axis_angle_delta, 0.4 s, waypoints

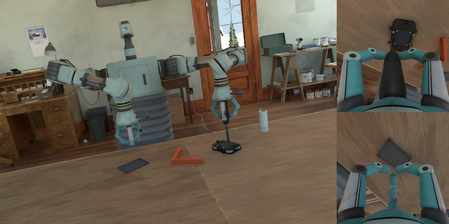R 478 -64 861, 0 0 -100, 61 -79 1, 12, tips 0 -14 133, 12 7 133, -12 7 133. L 461 360 888, 1 1 -100, 91 -41 0, 32, tips 0 23 133, 22 -13 133, -21 -12 133. Base. Camera 1581 8 1247, -97 9 -24, 13 98 -15

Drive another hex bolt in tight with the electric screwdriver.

right position: 0.1 0.1 0.0; rotation: 0.24 0.15 0.96 0.2; gripper: 1.1; thumb: 0.0 0.0 -0.1; index: -0.1 0.0 0.0; middle: 0.0 -0.1 0.0
left position: -0.2 0.2 -0.7; rotation: 0.22 0.97 -0.03 0.9; gripper: 1.5; thumb: 0.0 -0.8 -0.5; index: -1.4 0.9 -0.9; middle: 1.4 0.8 -0.9
base: 0.0 0.1 0.0
